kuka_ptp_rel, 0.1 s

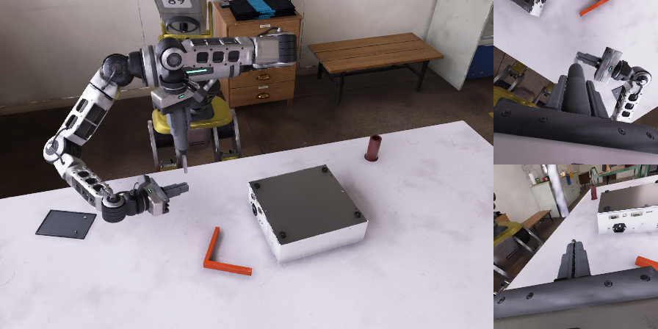R joints 34 45 -47 91 -46 78 -90, 365 -92 863, -35 92 -17, 94 35 0, 2. L joints 118 0 -87 81 -63 97 109, 360 -79 1071, 0 0 -100, 42 -91 0, 30. Torso joints 344. Base. Camera 1271 -139 1710, -74 19 -65, 25 97 0

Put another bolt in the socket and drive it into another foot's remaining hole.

R: PTP_REL {A1 0.06, A2 -0.07, A3 -0.03, A4 0.03, A5 -0.04, A6 -0.07, A7 0.10}
R: GRIP(0.0)
L: GRIP(0.0)
